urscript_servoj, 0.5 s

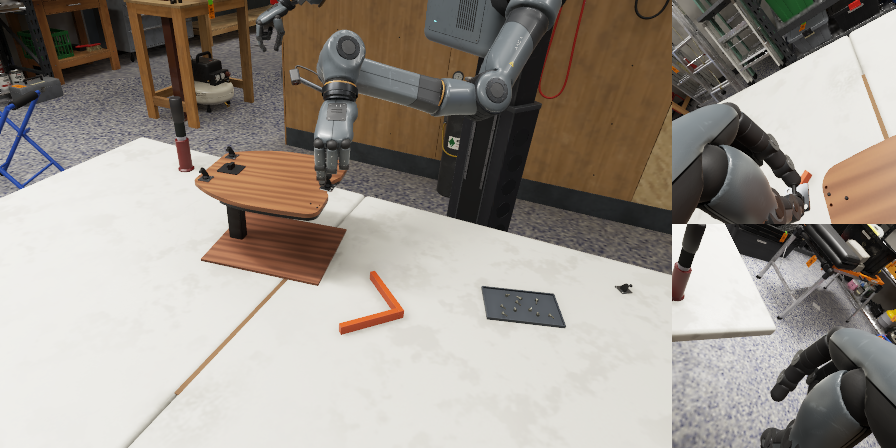R joints 30 124 -64 124 58 -22 65, 471 -505 1053, 0 -1 -100, 96 -27 0, 12, tips 17 26 123, 25 67 125, 6 44 75, -13 40 67. L joints 38 25 -14 75 -3 -95 70, 679 354 1010, 0 0 -100, -52 -86 1, 1, tips 17 -34 123, 24 -56 125, 6 -45 65, -13 -42 58. Torso joints 744. Base. Camera 1032 1060 1406, -40 -74 -54, -89 46 2
servoj([0.5296, 2.1594, -1.1210, 2.1696, 1.0159, -0.3830, 1.1363]) # right
rq_move(222) # right
set_thumb([0.017, 0.026, 0.123]) # right
set_index([0.025, 0.067, 0.125]) # right
set_middle([0.006, 0.044, 0.075]) # right
set_ring([-0.013, 0.040, 0.067]) # right
servoj([0.6600, 0.4297, -0.2502, 1.3145, -0.0517, -1.6644, 1.2263]) # left
rq_move(253) # left
set_thumb([0.017, -0.034, 0.123]) # left
set_index([0.024, -0.056, 0.125]) # left
set_middle([0.006, -0.045, 0.065]) # left
set_ring([-0.013, -0.042, 0.058]) # left
set_torso([0.744])
set_base([0.000, 0.000, 0.0000])

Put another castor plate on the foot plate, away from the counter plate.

servoj([0.5292, 2.1591, -1.1204, 2.1692, 1.0189, -0.3825, 1.1338]) # right
rq_move(221) # right
set_index([0.026, 0.066, 0.125]) # right
set_middle([0.006, 0.044, 0.074]) # right
servoj([0.7285, 0.4037, -0.2649, 1.2051, -0.0655, -1.6510, 1.2831]) # left
rq_move(255) # left
set_thumb([0.018, -0.040, 0.122]) # left
set_index([0.023, -0.049, 0.123]) # left
set_ring([-0.013, -0.041, 0.059]) # left
